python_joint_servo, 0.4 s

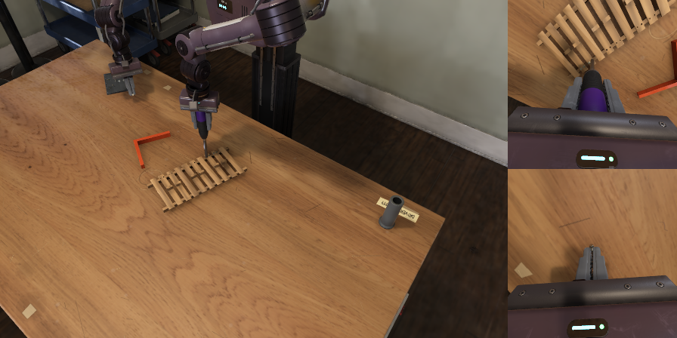R joints 41 91 -79 115 -46 -9 -137, 321 -383 58, 10 13 -99, 90 -43 4, 2. L joints 106 21 -119 115 -62 3 32, 377 58 164, 0 0 -100, 51 -86 0, 31. Torso joints 769. Base. Camera 994 727 964, -53 -40 -75, -61 79 1
right.servo_j([0.719, 1.591, -1.381, 2.006, -0.810, -0.156, -2.394])
right.gripper.move(0.002)
left.servo_j([1.847, 0.358, -2.085, 2.013, -1.090, 0.058, 0.563])
left.gripper.move(0.031)
torso.move(0.769)
base.move(0.000, 0.000, 0.000)

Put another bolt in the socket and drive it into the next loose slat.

right.servo_j([0.703, 1.467, -1.355, 2.053, -0.708, -0.185, -2.277])
right.gripper.move(0.000)
left.servo_j([1.841, 0.355, -2.089, 2.010, -1.086, 0.050, 0.562])
left.gripper.move(0.000)
